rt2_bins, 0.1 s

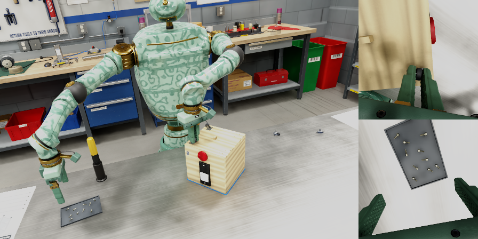R 532 -566 115, -1 -1 -100, 100 0 -1, 105. L 532 -57 199, -2 -1 -100, 32 -95 0, 10. Base. Camera 1349 -297 730, -87 20 -46, 27 96 -9

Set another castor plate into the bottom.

0 128 128 128 128 128 128 12 129 128 127 128 128 128 255 128 128 128
